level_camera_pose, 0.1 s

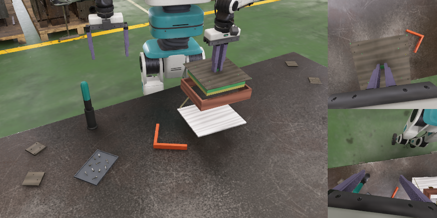R -226 529 1106, 0 100 0, 98 0 20, 128. L 212 553 1030, -2 100 5, -92 0 -39, 14. Base. Camera 802, 0 59 81, 100 0 0
R444632527500600500598500520128 L553638508498600505408500461014 B500500500

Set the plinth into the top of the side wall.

L553640506498600505408500461013
